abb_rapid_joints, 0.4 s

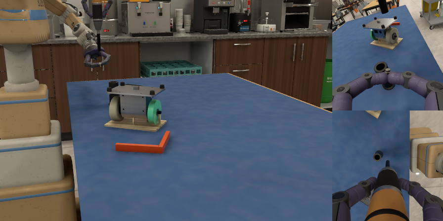R joints 134 3 -101 104 -70 40 21, 304 -60 1120, 0 -1 -100, -99 12 0, 30, tips 0 -24 146, 0 23 146. L joints 56 45 -100 114 -4 -1 126, 313 15 912, 15 -91 -39, -97 -7 -22, 0, tips 0 8 129, 0 -6 130. Torso joints 536. Base. Camera 155 -1482 1139, 27 92 -27, 96 -28 0
T_ROB_R: MoveAbsJ [134.1,2.9,-100.5,104.1,-70.1,39.8,21.3], vmax, fine, tool0;
T_ROB_R: g_MoveTo 29.8;
T_ROB_R: Set_thumb [0.0,-23.6,146.1];
T_ROB_R: Set_index [0.0,22.8,146.5];
T_ROB_L: MoveAbsJ [55.9,44.5,-100.3,113.9,-4.2,-1.1,126.3], vmax, fine, tool0;
T_ROB_L: g_MoveTo 0.0;
T_ROB_L: Set_thumb [0.0,7.6,129.0];
T_ROB_L: Set_index [0.0,-6.4,129.7];
Set_torso [535.6];
Set_base [0.0,0.0,0.0];

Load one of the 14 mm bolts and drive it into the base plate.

T_ROB_R: MoveAbsJ [134.0,0.8,-100.2,102.0,-70.1,40.0,21.5], vmax, fine, tool0;
T_ROB_R: g_MoveTo 15.2;
T_ROB_R: Set_thumb [0.0,1.5,135.4];
T_ROB_R: Set_index [0.0,-12.1,128.5];
T_ROB_L: MoveAbsJ [39.6,32.6,-95.2,99.9,11.4,14.9,128.8], vmax, fine, tool0;
T_ROB_L: g_MoveTo 0.1;
T_ROB_L: Set_thumb [0.0,2.8,125.9];
T_ROB_L: Set_index [0.0,1.5,125.0];
Set_base [0.0,0.2,0.0];
